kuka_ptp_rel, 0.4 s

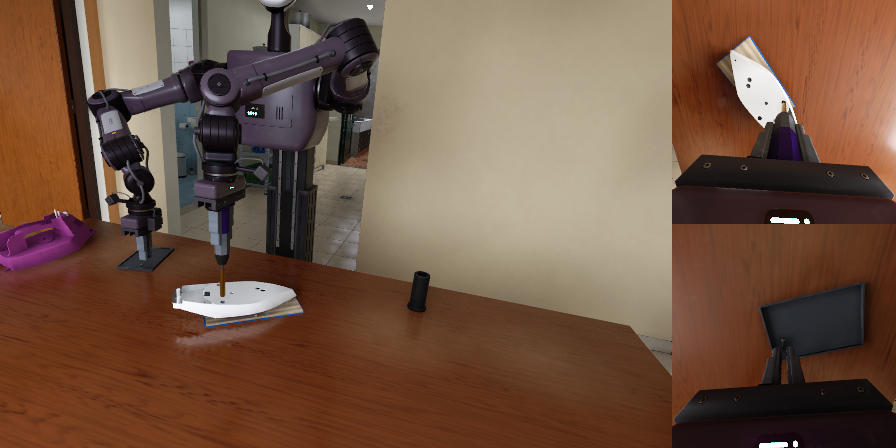R joints 59 51 -85 102 -73 -23 38, 409 -221 39, 0 0 -100, -99 -14 0, 7. L joints 109 16 -125 81 -63 22 64, 552 102 200, 0 0 -100, 100 -1 0, 29. Torso joints 764. Base. Camera 1191 495 493, -92 -22 -32, -26 96 8

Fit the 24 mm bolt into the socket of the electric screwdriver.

R: PTP_REL {A1 -0.43, A2 -0.11, A3 -0.15, A4 -0.41, A5 0.59, A6 -0.25, A7 -0.45}
R: GRIP(8.6)
L: PTP_REL {A1 0.00, A2 0.03, A3 0.01, A4 0.07, A5 -0.01, A6 -0.03, A7 0.03}
L: GRIP(0.2)
